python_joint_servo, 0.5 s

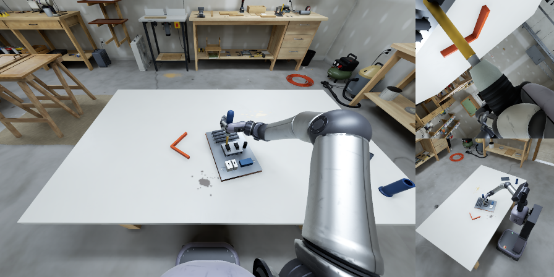R joints 116 21 9 81 -91 59 -60, 641 -88 939, 92 37 -9, -38 91 -16, 0, tips 14 55 98, 17 60 105, 4 32 102, -10 44 100. Torso joints 736. Base. Head 0 50. Camera 127 -1 1405, 65 0 -76, 0 -100 0
arm.servo_j([2.031, 0.364, 0.157, 1.421, -1.596, 1.024, -1.050])
arm.gripper.move(0.000)
arm.move_thumb(0.014, 0.055, 0.098)
arm.move_index(0.017, 0.060, 0.105)
arm.move_middle(0.004, 0.032, 0.102)
arm.move_ring(-0.010, 0.044, 0.100)
torso.move(0.736)
base.move(0.000, 0.000, 0.000)
head.move(-0.001, 0.866)

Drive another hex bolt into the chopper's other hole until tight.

arm.servo_j([2.011, 0.367, 0.161, 1.412, -1.592, 1.029, -1.068])
arm.move_thumb(0.014, 0.065, 0.092)
arm.move_index(0.017, 0.053, 0.103)
arm.move_middle(0.004, 0.030, 0.101)
arm.move_ring(-0.010, 0.044, 0.101)
